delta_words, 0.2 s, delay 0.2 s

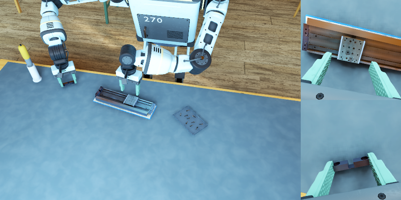R -453 994 969, 0 100 0, -93 0 -36, 61. L -106 912 833, -2 100 -5, -93 0 37, 69. Base. Camera 1013, -1 76 65, 100 1 0

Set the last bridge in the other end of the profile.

R right 33 up 30 near 13 tipnear 5 ccw 5 tipright 4 close 10 L right 0 B500500500
